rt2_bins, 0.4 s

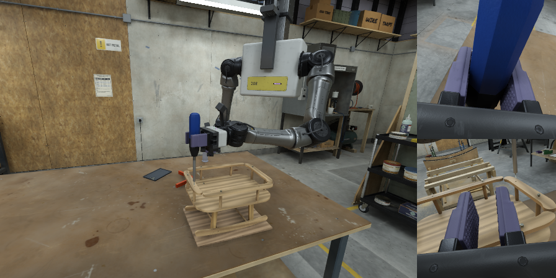R 447 -110 262, 83 53 17, 54 -84 0, 22. L 675 -43 361, 88 -47 -1, -47 -88 0, 32. Base. Camera 1154 319 519, -82 -51 -25, -54 84 3

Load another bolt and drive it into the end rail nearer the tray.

0 128 128 128 128 128 128 196 125 128 125 128 128 128 201 128 128 128
